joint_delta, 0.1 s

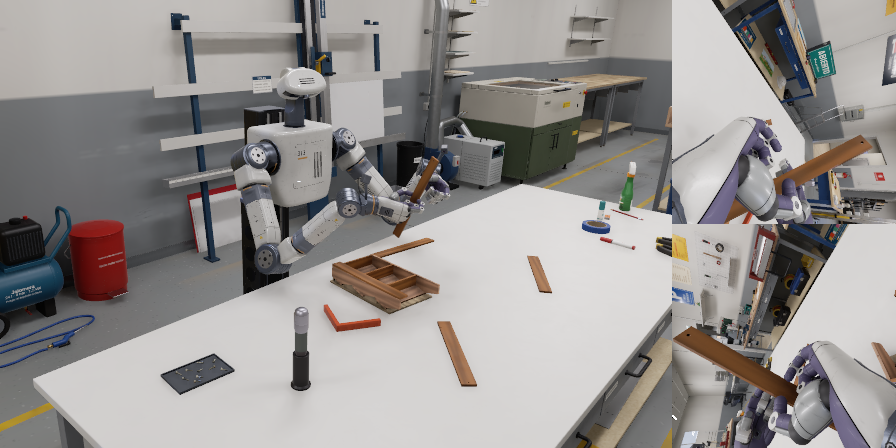R joints 30 11 -18 111 54 -54 98, 586 10 312, 9 98 20, 91 0 -42, 12, tips 17 28 107, 18 65 107, 6 45 63, -10 43 56, -21 42 51. L joints 33 23 -14 112 63 -57 99, 591 60 333, 11 -98 15, -90 -4 42, 23, tips 16 -20 107, 17 -74 107, 6 -43 74, -10 -40 66, -21 -39 59. Torso joints 631. Base. Camera 1551 -1438 815, -63 70 -33, 74 67 3

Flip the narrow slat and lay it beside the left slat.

R502502499499504499497488t501517491i503485492m500500500r500500500l500500500 L476559562495600488446501t499500501i500499500m500500500r500500500l500500500 B500500500
